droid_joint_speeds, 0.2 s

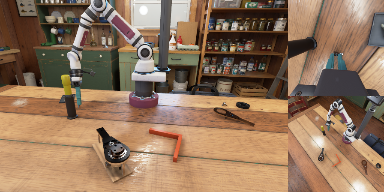R joints 80 39 115 19 36 -44, 117 -335 28, 23 8 -97, -91 -33 -24, 10. Camera 861 99 395, -92 -10 -38, -12 99 1

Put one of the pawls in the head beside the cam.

[0.00, -0.19, -0.01, -0.22, 0.24, 0.13, 0.91]
